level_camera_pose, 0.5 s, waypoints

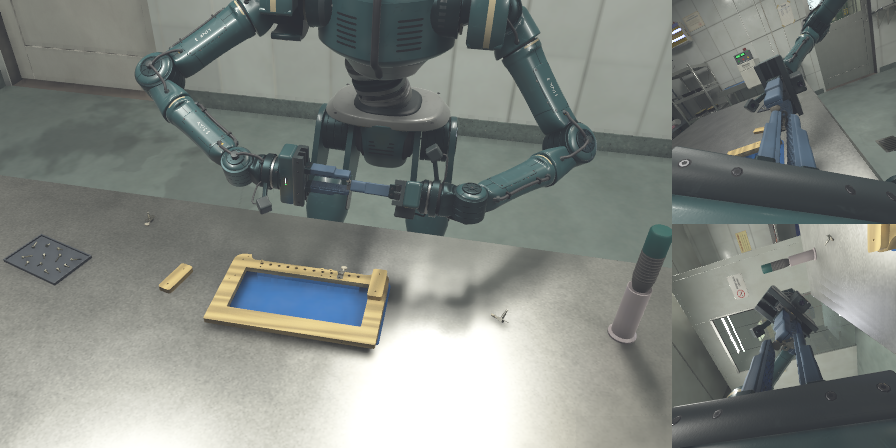R 13 656 990, 97 3 -23, -2 100 4, 24. L 40 663 987, -97 -2 24, 19 56 81, 9. Base. Camera 832, 0 61 80, 100 0 0
R503664498597503477498600504024 L510666497403498524519556581009 B500500500

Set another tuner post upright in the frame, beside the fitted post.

R502664498597502477498600504018 L512666496403498524518556581015
